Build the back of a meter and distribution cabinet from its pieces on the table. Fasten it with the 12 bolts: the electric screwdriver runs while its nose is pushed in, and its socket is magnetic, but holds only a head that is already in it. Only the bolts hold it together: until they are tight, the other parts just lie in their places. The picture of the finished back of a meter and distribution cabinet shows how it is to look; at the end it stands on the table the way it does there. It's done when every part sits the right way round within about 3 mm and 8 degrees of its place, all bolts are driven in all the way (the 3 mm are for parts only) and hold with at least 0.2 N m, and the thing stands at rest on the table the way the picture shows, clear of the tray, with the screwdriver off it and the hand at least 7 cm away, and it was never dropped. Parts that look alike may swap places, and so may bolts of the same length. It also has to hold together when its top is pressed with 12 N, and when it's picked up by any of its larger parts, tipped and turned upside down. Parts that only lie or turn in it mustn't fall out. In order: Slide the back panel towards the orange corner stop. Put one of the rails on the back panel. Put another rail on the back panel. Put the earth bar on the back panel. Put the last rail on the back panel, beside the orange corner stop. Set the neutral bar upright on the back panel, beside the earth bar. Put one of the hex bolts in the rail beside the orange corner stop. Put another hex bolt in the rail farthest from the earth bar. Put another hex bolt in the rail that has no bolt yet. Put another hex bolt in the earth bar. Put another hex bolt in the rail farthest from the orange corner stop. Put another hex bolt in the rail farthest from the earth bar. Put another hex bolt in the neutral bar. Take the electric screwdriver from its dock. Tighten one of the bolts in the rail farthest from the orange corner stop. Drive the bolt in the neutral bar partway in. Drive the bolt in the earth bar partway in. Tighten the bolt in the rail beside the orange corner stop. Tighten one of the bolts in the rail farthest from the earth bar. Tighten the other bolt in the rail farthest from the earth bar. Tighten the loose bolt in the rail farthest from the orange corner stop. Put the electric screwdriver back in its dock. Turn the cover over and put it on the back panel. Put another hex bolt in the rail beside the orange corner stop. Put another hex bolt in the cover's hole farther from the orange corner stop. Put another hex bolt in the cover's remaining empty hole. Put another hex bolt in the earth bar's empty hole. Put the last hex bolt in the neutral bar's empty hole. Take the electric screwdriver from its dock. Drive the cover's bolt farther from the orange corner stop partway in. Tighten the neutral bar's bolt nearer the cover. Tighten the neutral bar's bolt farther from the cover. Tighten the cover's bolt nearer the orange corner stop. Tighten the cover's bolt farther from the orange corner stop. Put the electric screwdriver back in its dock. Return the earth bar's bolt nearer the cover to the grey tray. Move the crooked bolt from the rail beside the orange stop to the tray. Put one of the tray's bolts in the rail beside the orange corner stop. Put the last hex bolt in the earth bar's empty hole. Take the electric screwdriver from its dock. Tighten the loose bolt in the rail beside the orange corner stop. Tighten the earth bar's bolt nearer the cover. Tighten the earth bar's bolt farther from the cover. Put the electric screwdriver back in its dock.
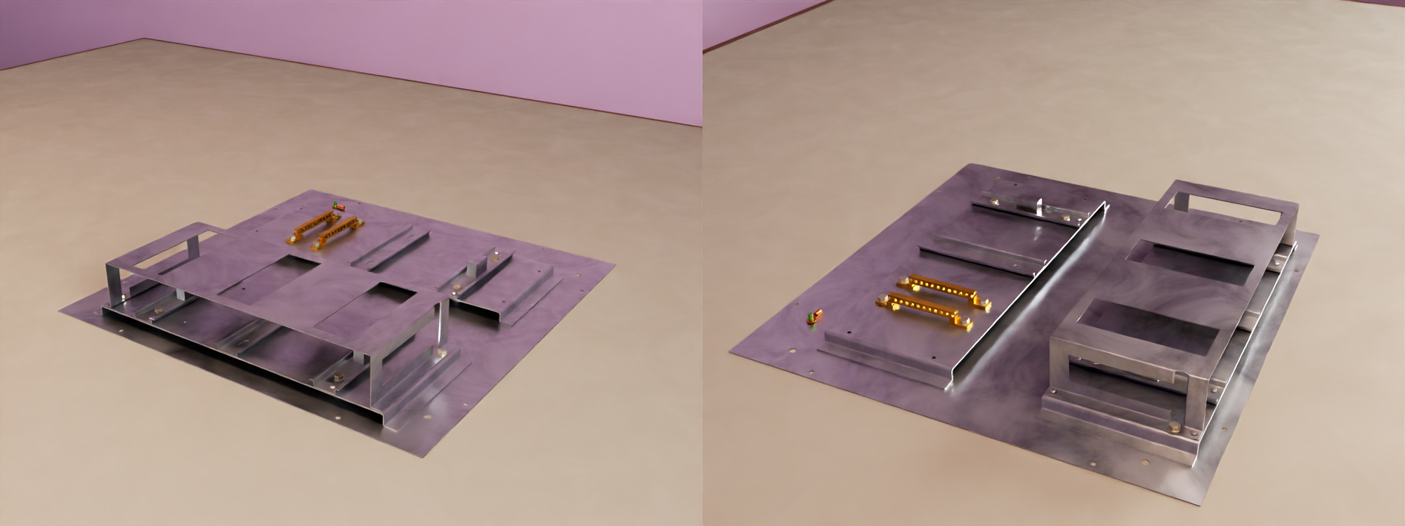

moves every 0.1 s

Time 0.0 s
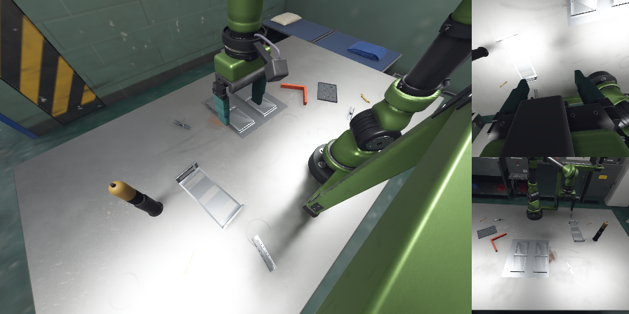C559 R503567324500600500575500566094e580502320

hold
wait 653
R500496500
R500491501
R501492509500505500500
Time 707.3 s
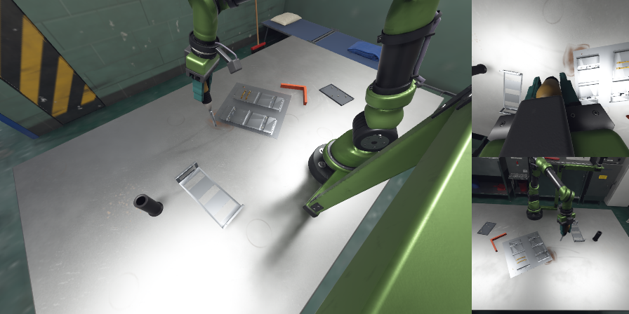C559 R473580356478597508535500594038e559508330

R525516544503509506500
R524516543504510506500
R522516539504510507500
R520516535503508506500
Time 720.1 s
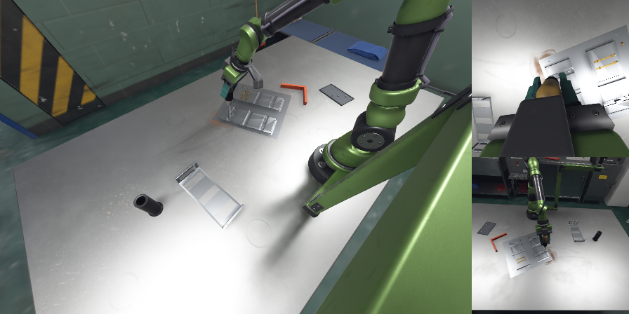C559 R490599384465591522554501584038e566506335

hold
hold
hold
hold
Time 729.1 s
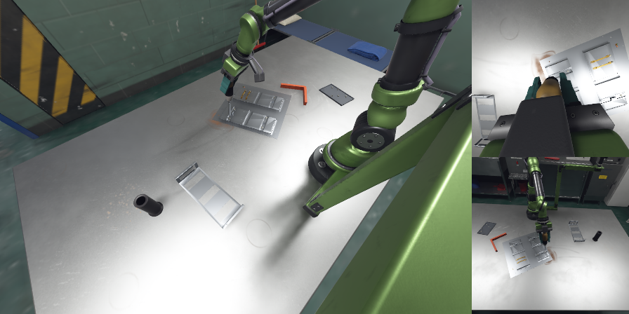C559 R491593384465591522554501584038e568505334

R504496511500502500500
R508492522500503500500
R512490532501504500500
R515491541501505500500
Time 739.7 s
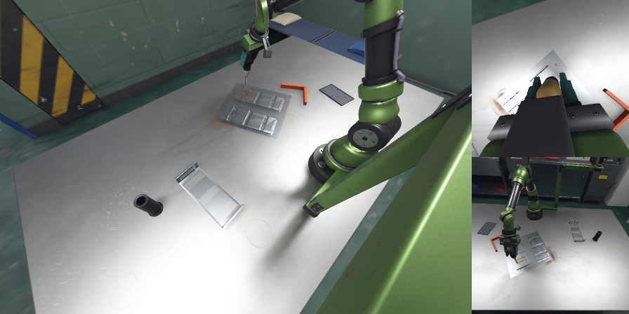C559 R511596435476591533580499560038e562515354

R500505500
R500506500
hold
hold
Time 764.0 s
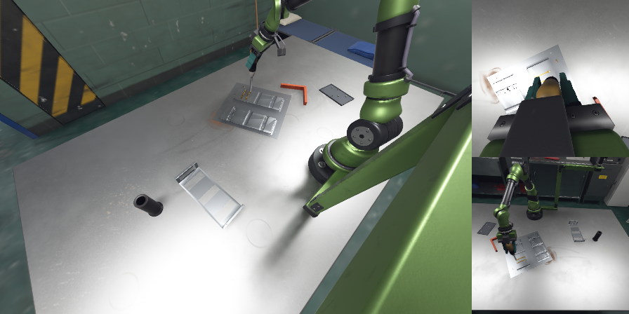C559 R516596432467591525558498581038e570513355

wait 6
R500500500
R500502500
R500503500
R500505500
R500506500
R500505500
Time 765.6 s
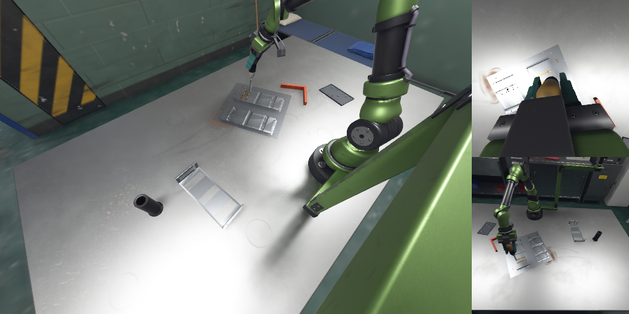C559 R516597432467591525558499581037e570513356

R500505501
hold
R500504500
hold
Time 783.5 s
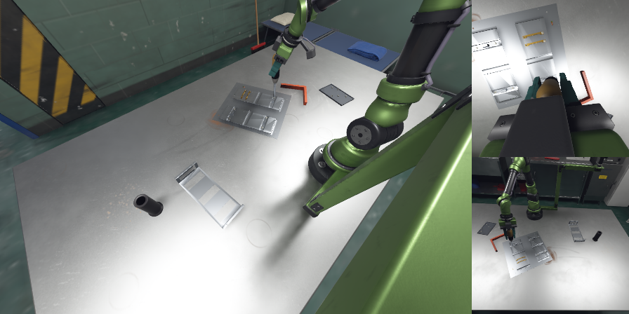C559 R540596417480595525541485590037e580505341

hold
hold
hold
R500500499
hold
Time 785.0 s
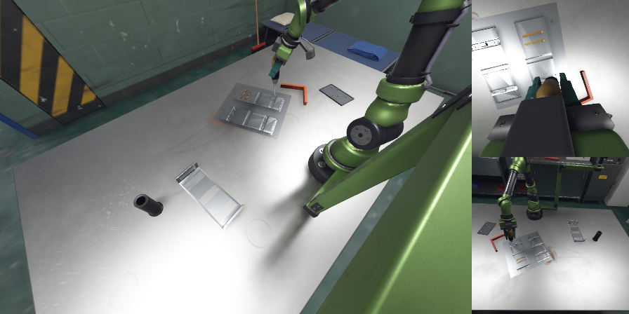C559 R540597417481595525541485590037e580505341

hold
R500501500
hold
R501501500
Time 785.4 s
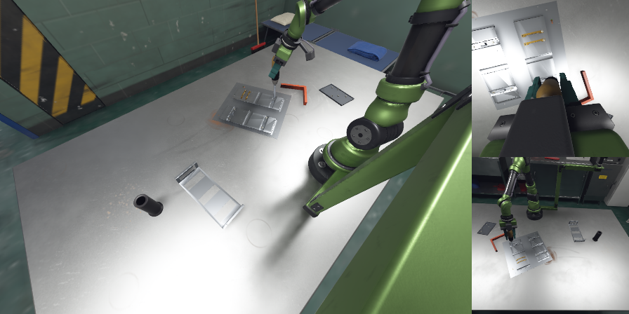C559 R540598417481595525541485590037e580505342

hold
hold
hold
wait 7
R502500500500500501500
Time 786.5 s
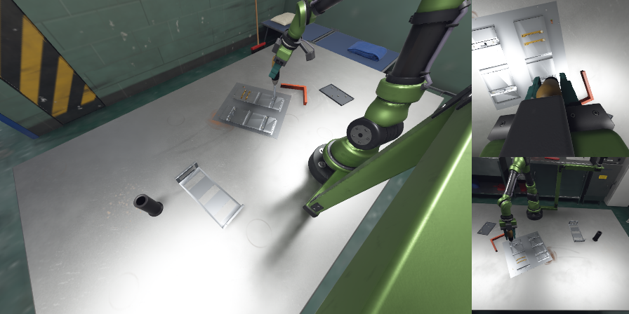C559 R540598417480595525541485590037e580505342

R504500501499500503500
R506499502498500504500
R506499502498500505500
R506498502499500505500
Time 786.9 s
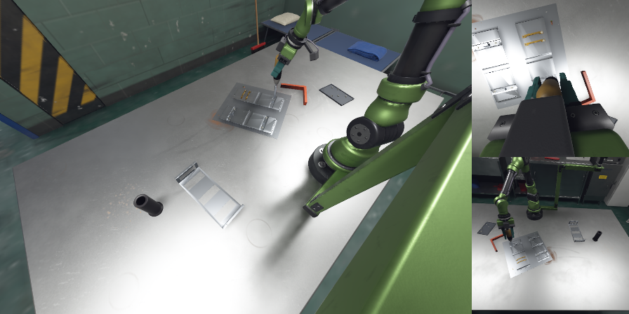C559 R543597418473594523542490590037e582505342

R506498502499500504500
R506499503498500504500
R506499503498500504500
R506499502499500504500
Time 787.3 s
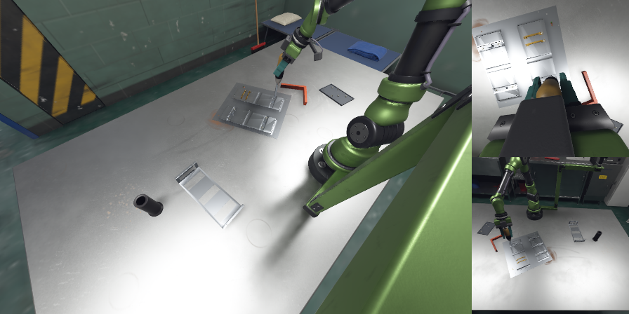C559 R545597419467592520542496590037e584505343

R506499503499500504500
R504499502499500503500
hold
hold
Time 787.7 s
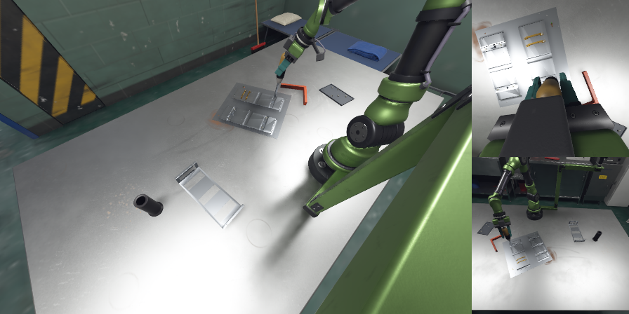C559 R546597419463591519543498590037e585505344

hold
R501499501
hold
hold
hold
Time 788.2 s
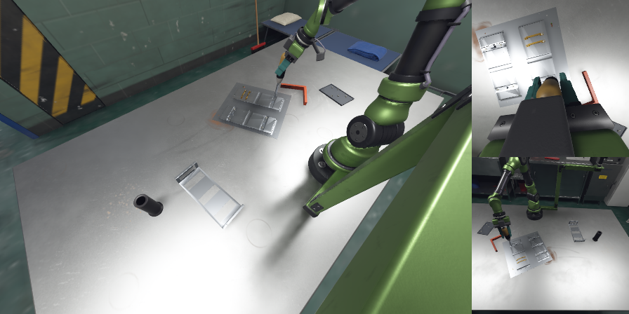C559 R546597419463591518543499591037e585505344

hold
hold
hold
hold
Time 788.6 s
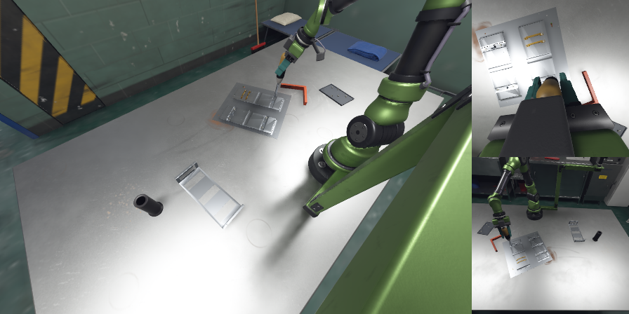C559 R546597419463591519543499590037e585505344

hold
hold
hold
hold
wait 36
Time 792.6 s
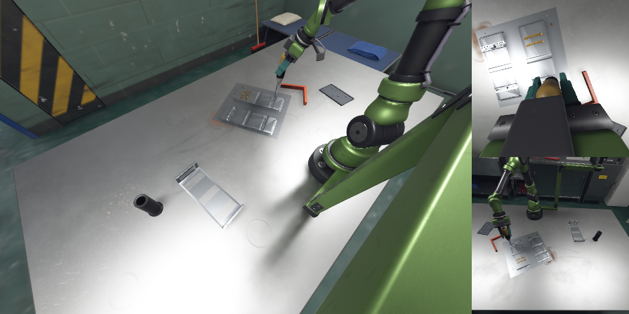C559 R546597419463591519543499590037e585505344

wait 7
R500499500
hold
R500499499
hold
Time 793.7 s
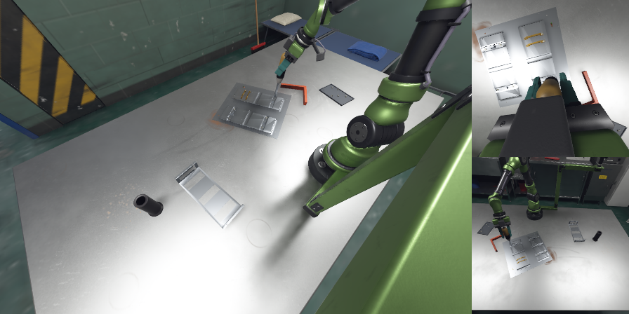C559 R546597419463591519543498590037e585505344

hold
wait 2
R500500500
hold
hold
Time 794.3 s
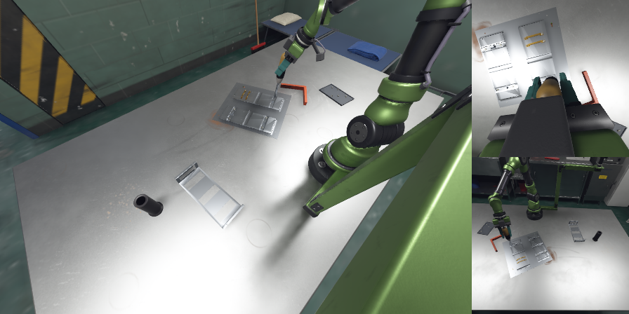C559 R546597419463591519543498590037e585505344

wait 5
R500502500
R500504500
R500505500
R500505500
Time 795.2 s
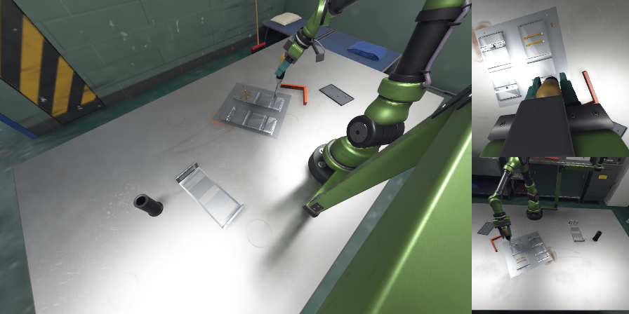C559 R546597419464591519543498590037e585505344

hold
hold
hold
R499504500
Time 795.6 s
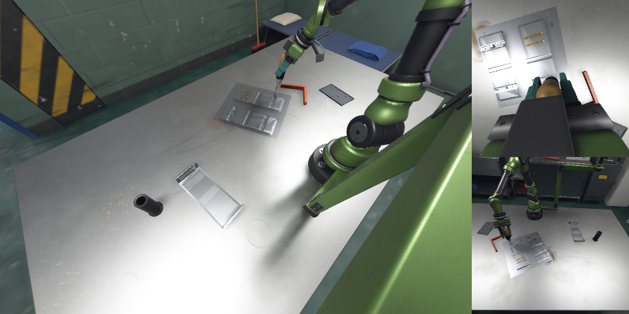C559 R546598419464591519543498590037e585505344

hold
hold
hold
hold
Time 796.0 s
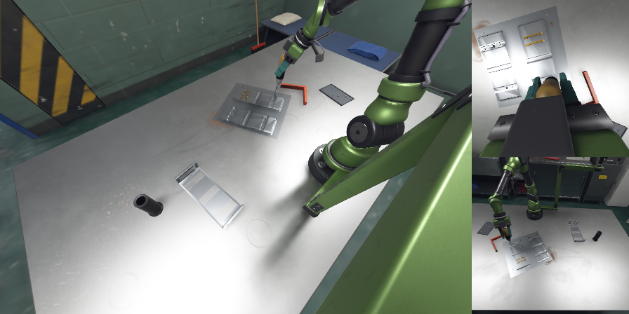C559 R546598419464591519543498590037e585505344

R500504499
hold
hold
hold
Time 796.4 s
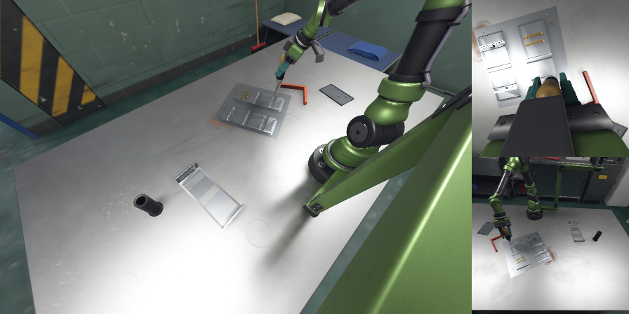C559 R546598419464591519543498590037e585505344

hold
R499504500
hold
hold
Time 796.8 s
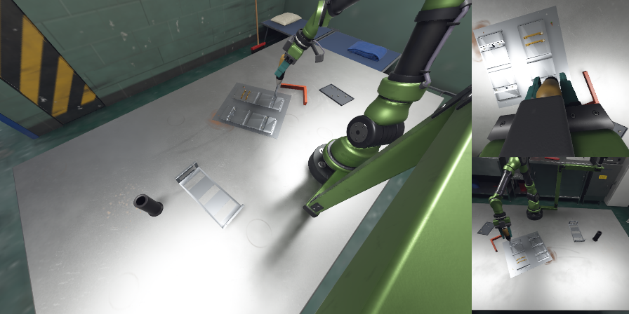C559 R546598419464591519543498590037e585505344

R500504500500500500500
hold
hold
hold
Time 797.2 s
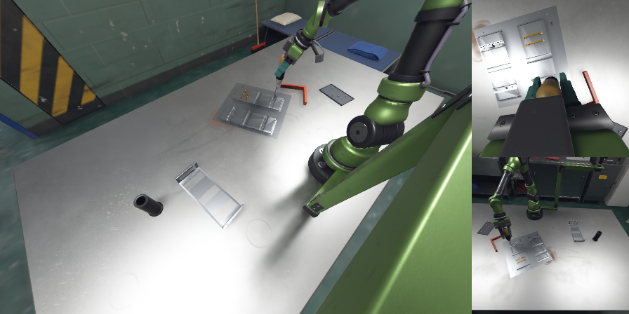C559 R546598419464591519543498590037e585505345

hold
hold
R500504500
hold
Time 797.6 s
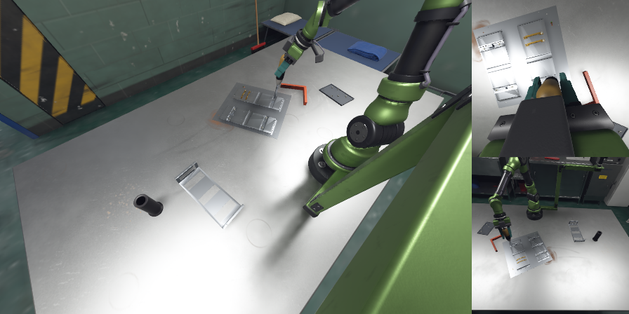C559 R546598419464591519543498590037e585505345

hold
R500504500
hold
hold
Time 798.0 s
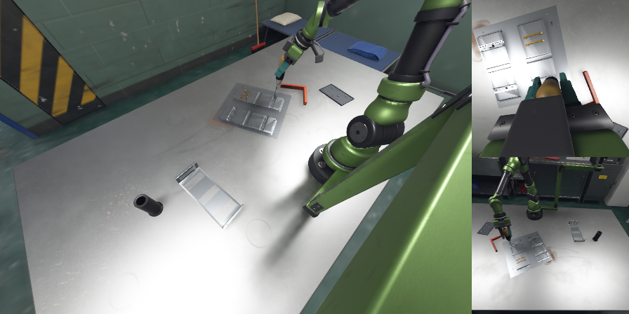C559 R546599419464591519543498590037e585505345

hold
hold
hold
hold
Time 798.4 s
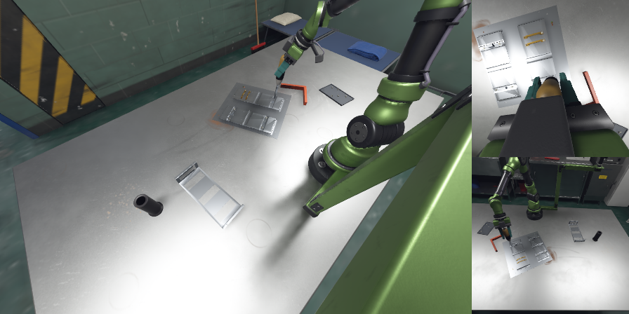C559 R546599419464591518542499591037e585505345

hold
hold
hold
R500502500
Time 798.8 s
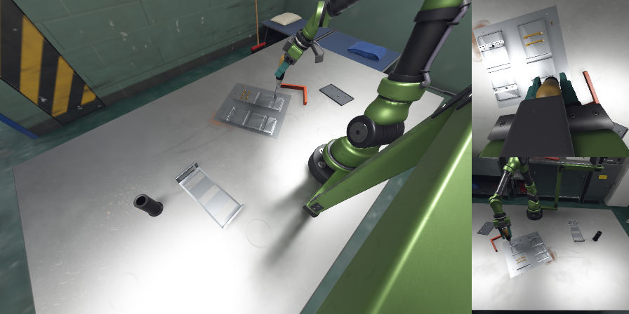C559 R546599419464591519542498591037e585505345

R500500499
R500499499
R501500499
R501499500
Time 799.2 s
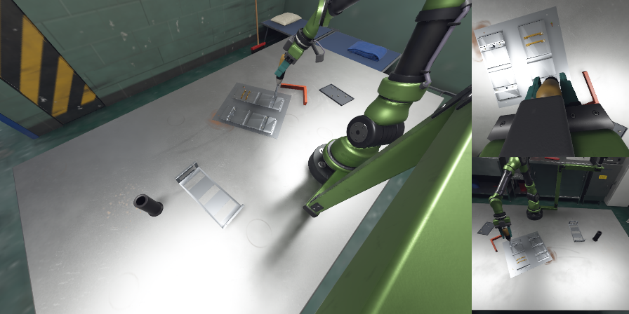C559 R546598419463591519542498591037e585505344

R500499500
R500498500
R500497500
hold
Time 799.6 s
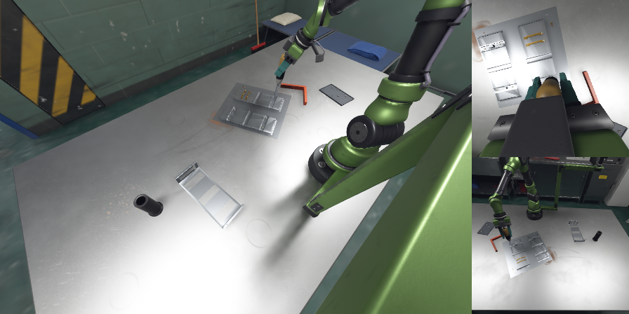C559 R546598419464591519543498590037e585505344

R500496500
R500495500
R501494500
R501494500
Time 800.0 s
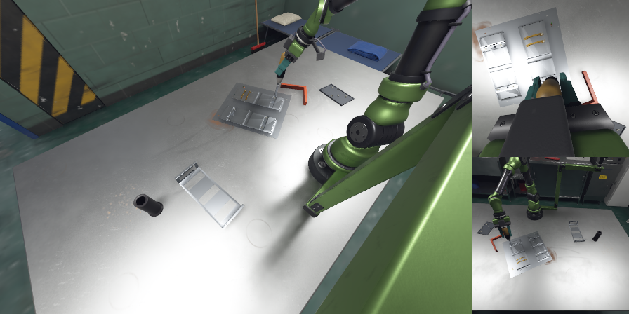C559 R546596419464591519542498591037e585505343

R500492500
R500491500
R500493501
R500496501
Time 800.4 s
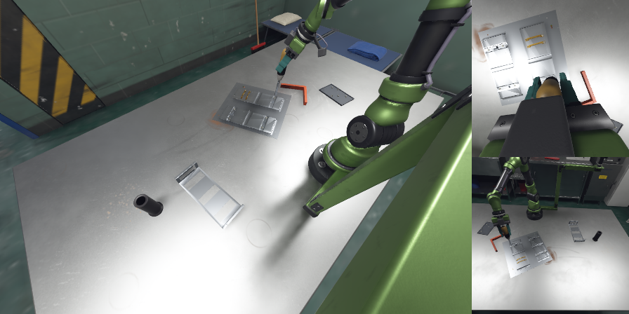C559 R546593419464591519543498590037e585504342

R500498500
hold
hold
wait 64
R499499497
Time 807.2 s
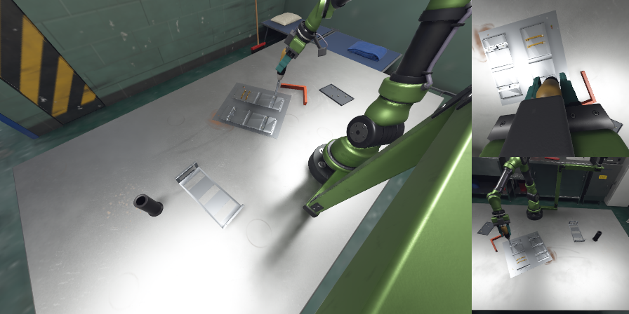C559 R546593419464591519543498590037e585504342

R497497492
R493494484500498500500
R488492474500496500500
R484491464500496500500
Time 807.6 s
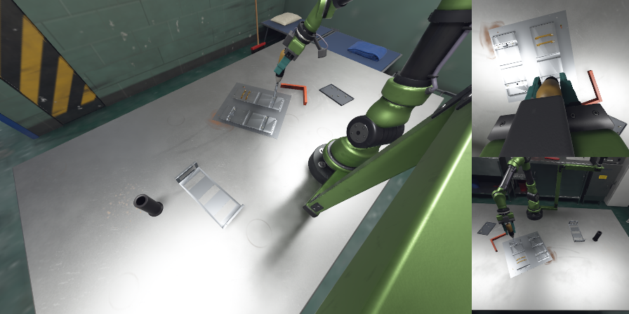C559 R542590410463591518539498592037e586503336

R481492456500495500500
R479495453499494500500
R479498453499494500500
R479500453500494500500
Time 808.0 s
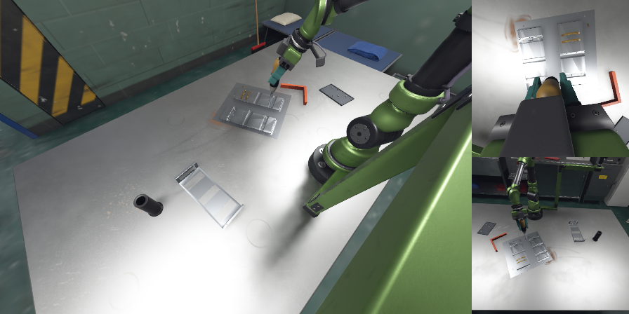C559 R534589392462591515532498595037e588501322

R479503454500495500500
R481506457499495500500
R483508462499495500500
R487508472500496500500
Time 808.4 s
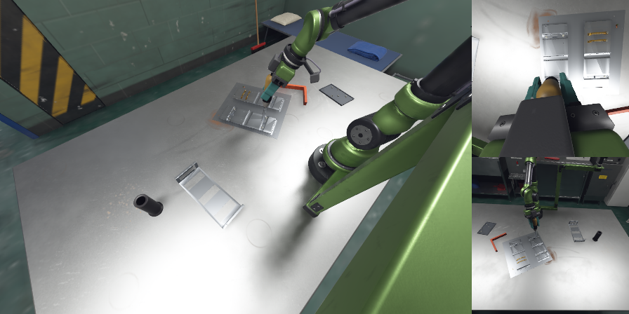C559 R525592371461591512524498597037e590501313

R493508485
R497506494
R499503498
hold
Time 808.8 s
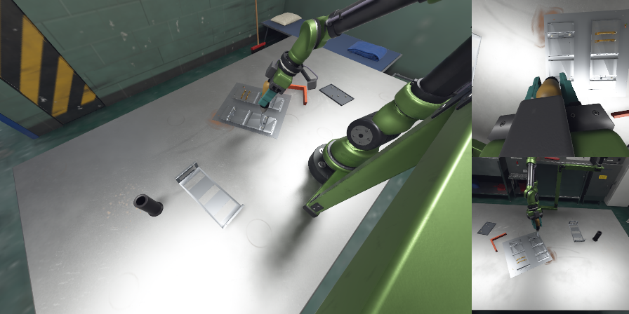C559 R524595369461591511524498597037e590501313

hold
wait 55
R500499499501501500500
R499499498502503499500
R498500496503505497500
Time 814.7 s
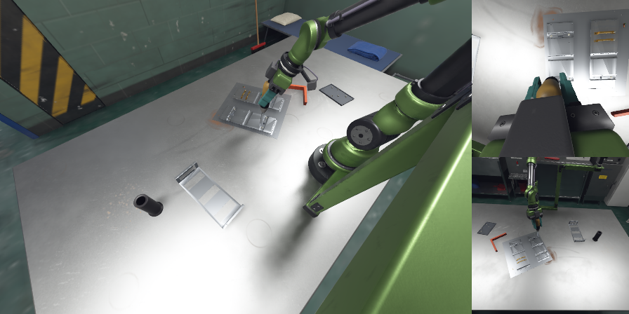C559 R524594368462591514526496597037e591501312

R498500494504507496500
R498500495505508496500
R497500495505508496500
R497502496504506497500
